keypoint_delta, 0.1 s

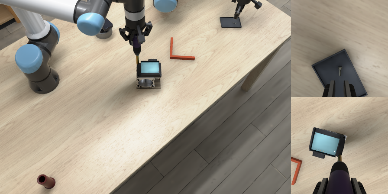R -38 871 715, 1 100 0, -96 1 -28, 35. L 506 1090 1072, 0 100 1, -43 1 -90, 13. Camera 1163, 0 89 46, 100 0 0

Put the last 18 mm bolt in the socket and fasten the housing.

R500500499488500497511499503 L500500500
